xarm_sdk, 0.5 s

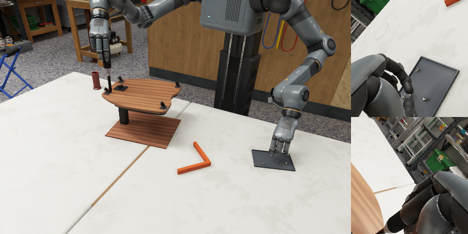R 689 -151 1093, 9 7 -99, 68 73 11, 14, tips 7 30 122, 25 63 125, 6 59 124, -14 43 56. L 384 460 799, -6 7 -100, -99 -16 5, 0, tips 17 -35 107, 25 -58 109, 6 -44 75, -13 -40 67. Base. Camera 1198 638 1406, -64 -55 -54, -66 75 2
right.set_servo_cartesian([689.3, -151.2, 1093.2, 173.7, 1.1, 137.0])
right.set_gripper_position(126)
right.move_thumb(7.0, 30.2, 121.6)
right.move_index(25.0, 63.5, 124.7)
right.move_middle(5.6, 58.6, 123.7)
right.move_ring(-13.6, 42.8, 56.2)
left.set_servo_cartesian([384.2, 459.9, 798.6, 177.4, 4.6, -80.8])
left.set_gripper_position(0)
left.move_thumb(17.5, -35.0, 107.3)
left.move_index(24.9, -58.2, 109.2)
left.move_middle(5.6, -44.0, 74.9)
left.move_ring(-13.1, -39.8, 66.8)
base.move(0.0, 0.0, 0.0)

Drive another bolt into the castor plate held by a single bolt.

right.set_servo_cartesian([687.3, -150.9, 1082.6, 173.2, 1.6, 137.0])
right.set_gripper_position(3)
right.move_thumb(17.3, 61.1, 109.6)
right.move_index(23.1, 43.9, 117.5)
right.move_middle(5.6, 48.6, 118.8)
right.move_ring(-13.5, 42.8, 56.2)
left.set_gripper_position(1)
left.move_thumb(17.5, -34.9, 107.2)
left.move_index(25.3, -57.7, 108.9)
left.move_middle(5.6, -44.0, 75.0)
left.move_ring(-13.2, -39.8, 66.9)
base.move(-0.1, 0.0, 0.0)
